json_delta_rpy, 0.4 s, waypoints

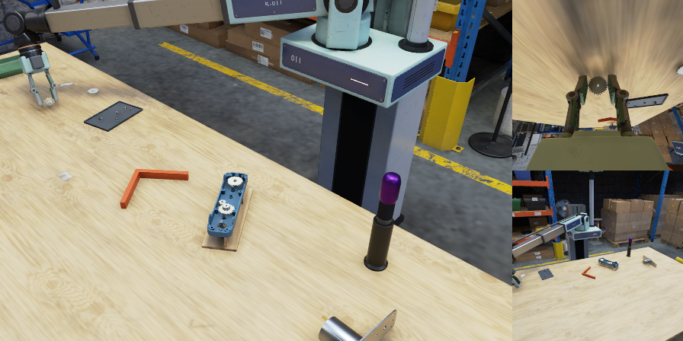R 595 -668 27, 8 40 -91, -98 19 -1, 35. Base. Camera 1170 742 753, -59 -56 -58, -69 73 0

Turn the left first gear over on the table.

{"arm": {"position": {"x": 0.1, "y": 0.4, "z": -2.2}, "rotation": {"roll": 0.5, "pitch": -0.1, "yaw": 0.0}, "grip": 0.32}}
